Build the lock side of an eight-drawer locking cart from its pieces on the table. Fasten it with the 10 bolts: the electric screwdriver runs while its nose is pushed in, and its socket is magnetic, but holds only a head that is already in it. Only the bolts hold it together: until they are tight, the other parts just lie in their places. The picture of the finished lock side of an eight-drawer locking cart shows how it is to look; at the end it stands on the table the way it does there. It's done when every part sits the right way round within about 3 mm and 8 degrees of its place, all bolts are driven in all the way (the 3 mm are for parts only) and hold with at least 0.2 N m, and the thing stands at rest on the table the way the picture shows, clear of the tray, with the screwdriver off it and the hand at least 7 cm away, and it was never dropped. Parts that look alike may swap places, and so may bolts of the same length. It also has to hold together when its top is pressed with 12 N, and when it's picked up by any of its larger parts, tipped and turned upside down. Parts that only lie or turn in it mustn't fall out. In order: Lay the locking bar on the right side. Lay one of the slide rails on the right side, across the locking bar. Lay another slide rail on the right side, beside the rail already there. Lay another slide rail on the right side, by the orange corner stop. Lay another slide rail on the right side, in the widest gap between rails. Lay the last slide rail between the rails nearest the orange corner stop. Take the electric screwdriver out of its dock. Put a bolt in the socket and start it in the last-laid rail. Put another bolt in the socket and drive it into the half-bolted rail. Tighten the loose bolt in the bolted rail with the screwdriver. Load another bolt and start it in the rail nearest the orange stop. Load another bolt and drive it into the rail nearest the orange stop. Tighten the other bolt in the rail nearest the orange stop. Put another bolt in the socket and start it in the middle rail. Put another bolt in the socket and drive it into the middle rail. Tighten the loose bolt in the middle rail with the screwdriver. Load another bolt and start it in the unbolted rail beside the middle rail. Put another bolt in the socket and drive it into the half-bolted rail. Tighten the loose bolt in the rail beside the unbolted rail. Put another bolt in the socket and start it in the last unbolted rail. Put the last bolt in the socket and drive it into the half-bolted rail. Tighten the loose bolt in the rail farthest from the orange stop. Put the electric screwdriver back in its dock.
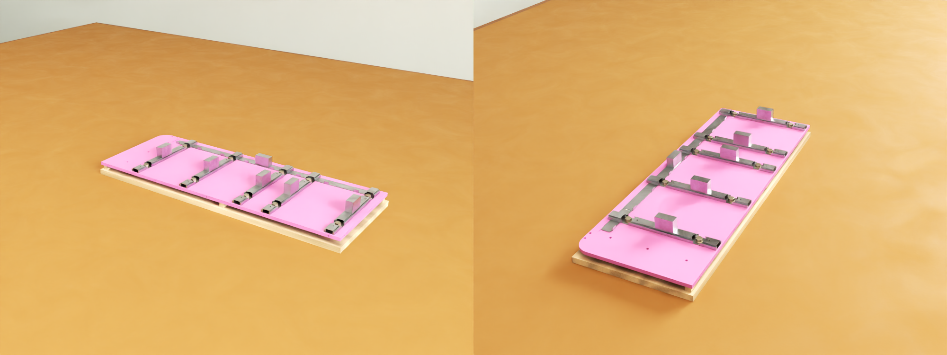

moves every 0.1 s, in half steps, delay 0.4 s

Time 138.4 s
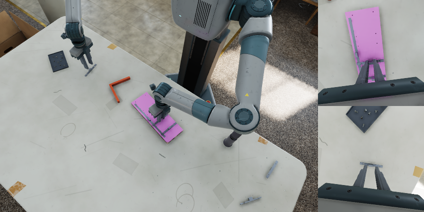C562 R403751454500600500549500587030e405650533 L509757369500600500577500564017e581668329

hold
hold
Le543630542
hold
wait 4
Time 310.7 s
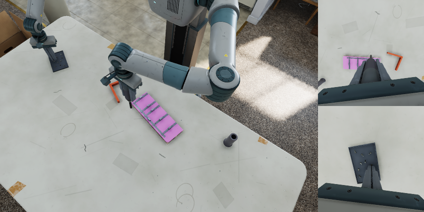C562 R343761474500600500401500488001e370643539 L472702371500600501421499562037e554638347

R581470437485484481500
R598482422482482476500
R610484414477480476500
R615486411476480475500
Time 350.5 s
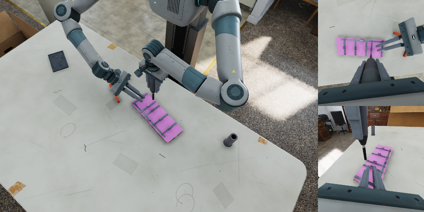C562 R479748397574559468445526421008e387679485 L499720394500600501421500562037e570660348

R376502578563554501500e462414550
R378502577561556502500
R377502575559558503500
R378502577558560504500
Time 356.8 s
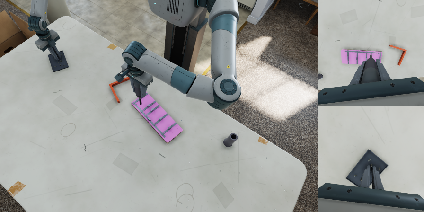C562 R348762477500600499556500583008e371645544 L478705376501600501421500562037e558651347

R503502501
L499494498
hold
hold
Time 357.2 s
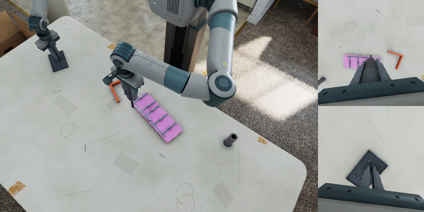C562 R348762478500600499556500583008e371645544 L473701371500600501421500562037e554648348

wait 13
R503502501500500500492
hold
hold
hold
hold
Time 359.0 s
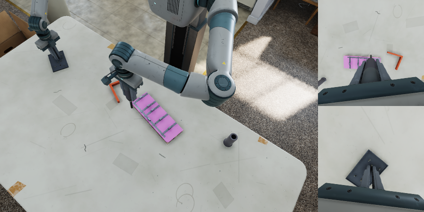C562 R348762478500600500556500583008e371645544 L473701371500600501421500562037e554648348

hold
hold
hold
hold
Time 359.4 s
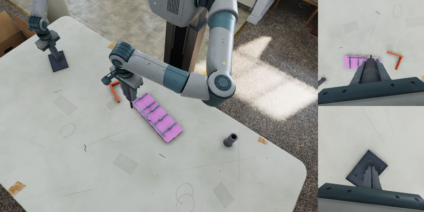C562 R348762478500600500556500583001e371645544 L473701371500600501421500562037e554648348

hold
hold
hold
hold
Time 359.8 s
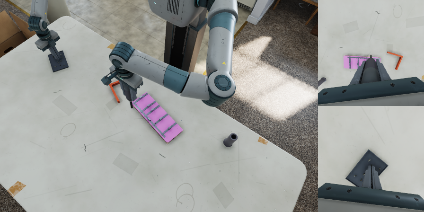C562 R348762478500600500556500583001e371645544 L473701371500600501421500562037e554648348

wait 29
R503496501
R501482502
R503460501
R510432497497496499500
R521416488496488498500
R539428471493474492500
R560448452489458488500e497484490 L503496501
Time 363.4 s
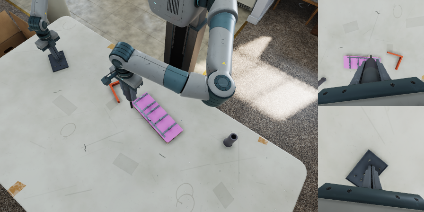C562 R348760478500600500556500583001e371644545 L473701371500600501421500562037e554648348

R580470431483442482500
R596480415476430482500
R608484408470422480500
R614486405465420483500
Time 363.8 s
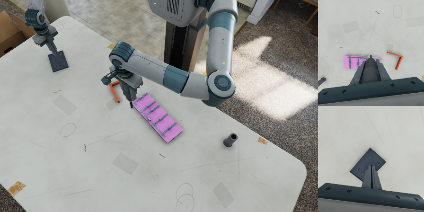C562 R352749474503600496546502589001e372640548 L473701371500600501421500562037e554648348

R616486405460420484500
R615486406458420487500e496522461
R615484406456422488500
R615482406453422490500
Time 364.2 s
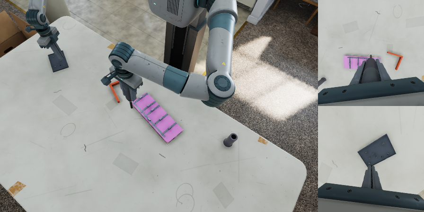C562 R368747460517598487508512599001e371641544 L473701371500600501421500562037e554648348

R615482406449424495500
R616480405445426497500
R614480405442430499500
R612480406440432500500e503550450
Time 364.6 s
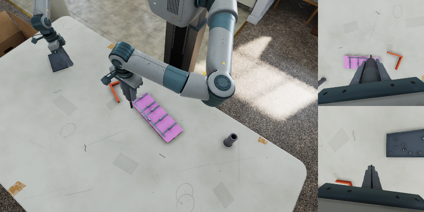C562 R386744445532592476468535588001e370645538 L473701371500600501421500562037e554648348

R608482408438434501500
R609482409436436505500
R611482408432438507500
R613480407432442509500
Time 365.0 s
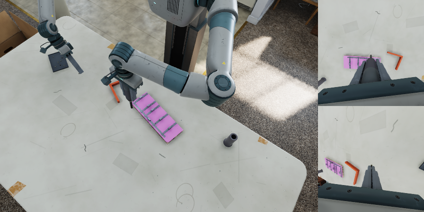C562 R404742430545582465439557554001e371652532 L473701371500600501421500562037e554648348

R612480406428444511500
R610480407426448512500
R611482408425452513500
R609482409423456514500
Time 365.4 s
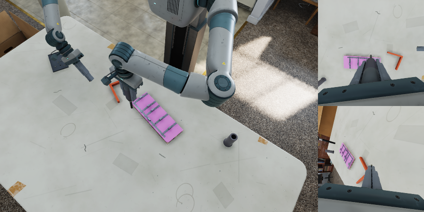C562 R419740417556571457426566513001e372662524 L473701371500600501421500562037e554648348

R610482407419458516500e553606440
R608480408419462516500
R607480409418466517500
R601480414422472517500
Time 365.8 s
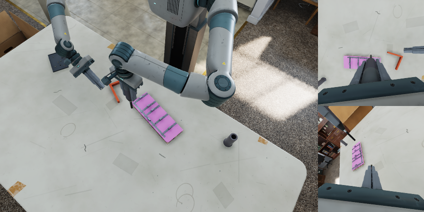C562 R438737400567554449426554461001e377676515 L473701371500600501421500562037e554648348

R595486424433478516500
R586492432448484514500
R574502441466492508500
R565508449480496505500
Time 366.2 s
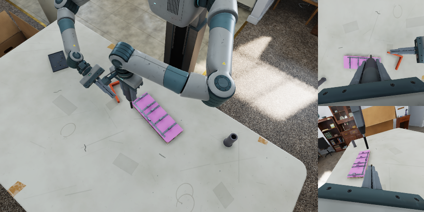C562 R453734386573538444433527431001e388694505 L473701371500600501421500562037e554648348

R552512463
R536508475
R523504487
R513502495
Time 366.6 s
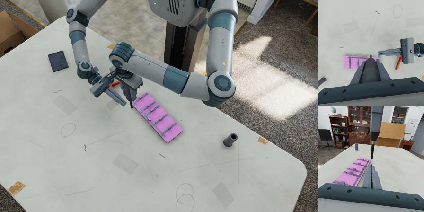C562 R466733375576527441439501421001e398704497 L473701371500600501421500562037e554648348

R506498499
hold
R503498501
hold
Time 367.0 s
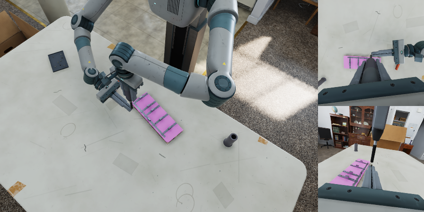C562 R472735371576526441439499421001e401706493 L473701371500600501421499562037e554648348

R501498502
hold
hold
hold
hold
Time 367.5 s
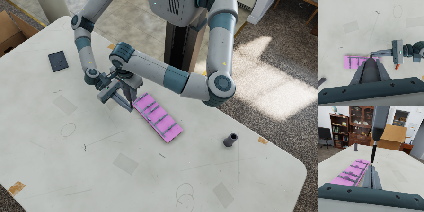C562 R473735370576526441439499421001e401706492 L473701371500600501421499562037e554648348

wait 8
L501498502
L501502502
L501504502
L501504502
L503504501
L503504501
L503506501
L501506502
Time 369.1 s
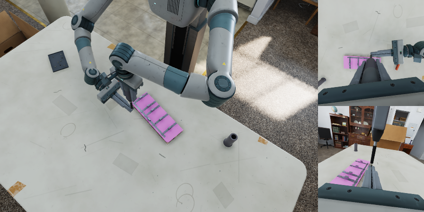C562 R473735370576526441439499421001e401706492 L473702371500600501421499562037e554648348

L500506500
L500504500
R501494502 L501504502
hold
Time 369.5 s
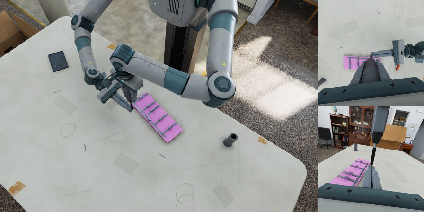C562 R473735370576526441439499421001e401706492 L473704370500600501421499562037e554649348

hold
L501500502
hold
hold
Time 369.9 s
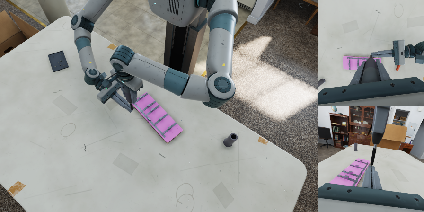C562 R473736370576527441439499421001e401706492 L473705370500600501421499562037e554650348

hold
hold
hold
hold
R502494503496500498500 L502502503
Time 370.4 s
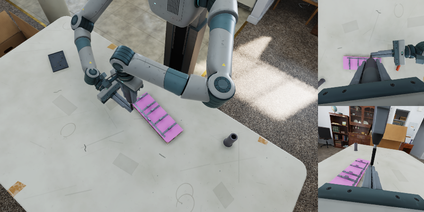C562 R473735370576527441439499421001e401706492 L473704370500600501421499562037e554650348

R501494502493500492500 L502504503
R504494502489500485500 L502508503
R504494500485500481500 L501508502
R504492500482500476500 L502508503
R503492501480500477500 L503508501
R504492502483500478500
R504492502486502483500 L501506502
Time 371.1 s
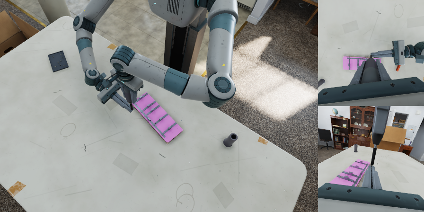C562 R473735370577520440439499421001e405710494 L473705370499600501421499562037e554650348

hold
R502494503493500492500 L502500503
L502494503
L502492503
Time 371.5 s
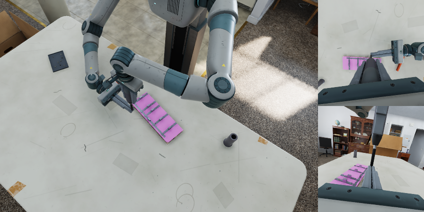C562 R473735370579506439439499421001e413718495 L473706370500600501421499562037e554650348

hold
hold
R501496502500500500500
hold
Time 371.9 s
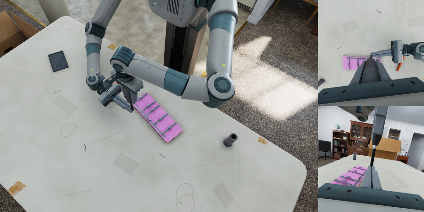C562 R473735370579502438438499421001e415720496 L473705370500600501421499562037e554650348

hold
hold
hold
hold
hold
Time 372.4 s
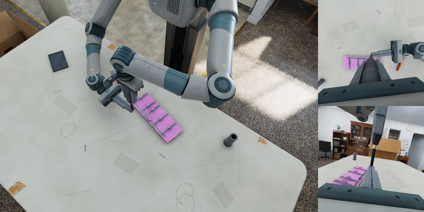C562 R473735370579503438438499421001e415720496 L473705370500600501421500562037e554650348

R501498502499500498514
hold
R502498503
hold
hold
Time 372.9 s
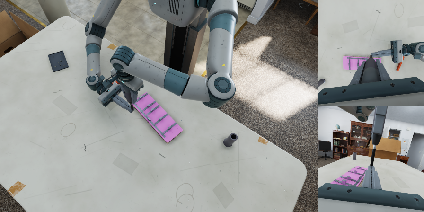C562 R473735370579502438438499421014e415720496 L473705370500600501421499562037e554650348

hold
hold
hold
hold
hold
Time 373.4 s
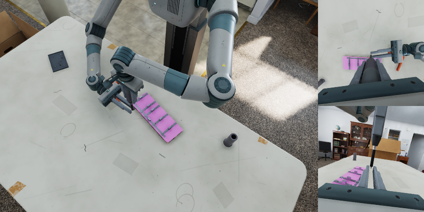C562 R473735370579502438438499421014e415720496 L473705370500600501421499562037e554650348

hold
hold
hold
hold
R501498502
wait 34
R495498507
R486498512 L501494502
R475500521 L499488503
R468502528 L499478503
R472504528501500502500 L500478504
R483504523502500503485 L504482507
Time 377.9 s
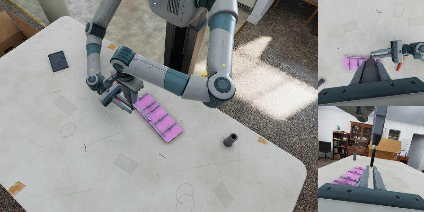C562 R473735370579502438438499421014e415720496 L473705370500600501421499562037e554650348

R509508523506500510500 L513500515
R530516529513500518500e461472513 L523518524
R553528541520500527500 L535542537
R573536555528500537500 L546558547
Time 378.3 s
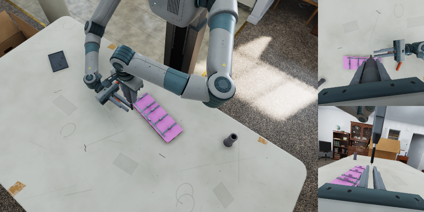C562 R468736374579502438438499421012e413720500 L473703370500600501421499562037e554649348

R576538560529500539500 L549562548
R567532556527500535500 L542552541502500499500
R556526549524500530500 L533542534
R546524543521498525500e441376418 L528538528
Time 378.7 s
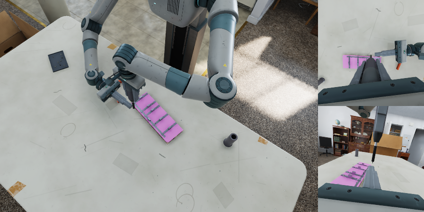C562 R475740380577519439438499421000e405714503 L478709375500600500421500562037e557653348

R541532539517498522500e464400421 L520544523
R533542534515498519500e489444441 L514548517
R525548523 L509544511
R514544513 L506534506
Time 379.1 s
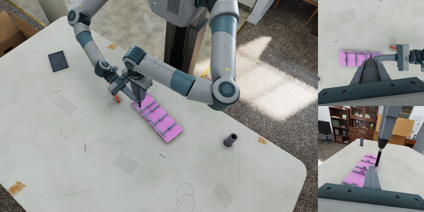C562 R484744387572538442438499421000e392695494 L483716380500600501421499562037e562658348

R508534507 L504522502
R504520502 L501512502
hold
L501500502
